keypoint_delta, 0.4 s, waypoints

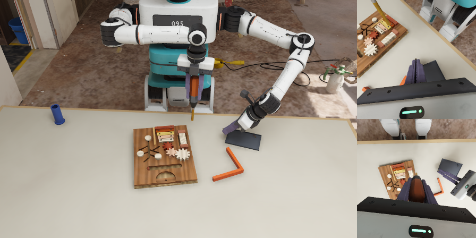R 62 732 979, -1 100 1, 98 2 -22, 33. L 208 912 969, -49 82 31, 54 0 84, 2. Base. Camera 975, 0 66 75, 100 0 0

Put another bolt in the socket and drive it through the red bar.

R535492492513500496493499500 L484531493432420528430419518
